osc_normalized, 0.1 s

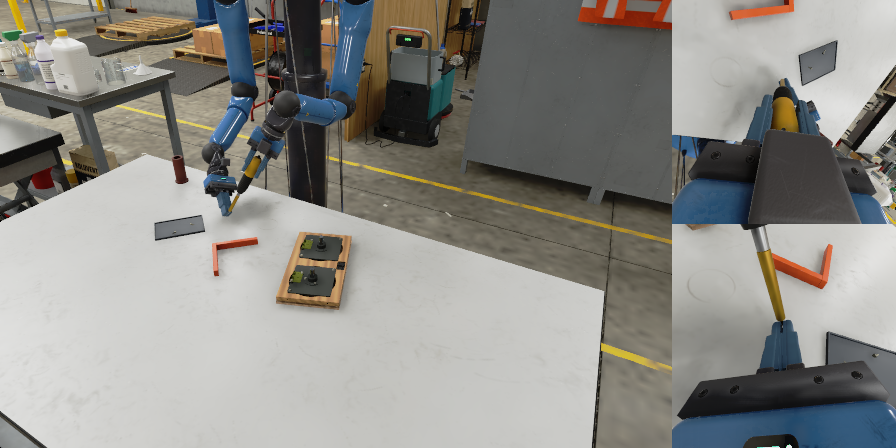R 482 -169 34, 76 37 -53, 61 -68 40, 1. L 495 -68 193, 14 -50 -86, 0 -86 50, 31. Base. Camera 1657 290 791, -83 -8 -55, -9 100 1

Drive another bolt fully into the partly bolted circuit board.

[-0.001, 0.002, -0.001, -0.004, -0.036, -0.045, 1.00, 0.000, 0.000, 0.000, 0.000, 0.000, 0.000, 1.00, 0.000, 0.000, 0.000]
